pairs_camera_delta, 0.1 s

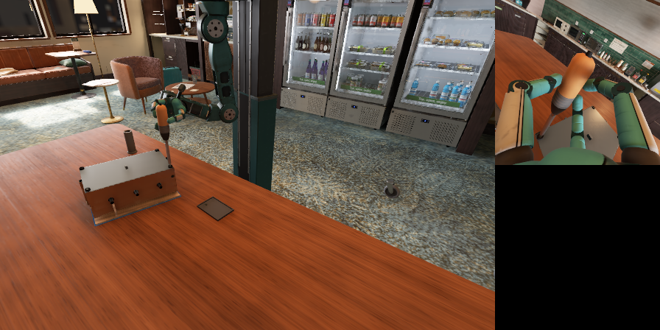R -295 -152 896, -15 50 -85, -99 -6 13, 32, tips 0 -35 152, 15 9 148, -17 10 149. Base. Camera 616, 1 -87 -50

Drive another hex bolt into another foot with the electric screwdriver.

position x=+1 y=-19 z=-10 rotation rx=-0.2 ry=+0.0 rz=+0.0 grip=-15 thumb thumb_x=+0 thumb_y=+34 thumb_z=-15 index index_x=-10 index_y=-20 index_z=-10 middle middle_x=+9 middle_y=-20 middle_z=-9 | base forward=+0 left=+0 turn_left=+0.0
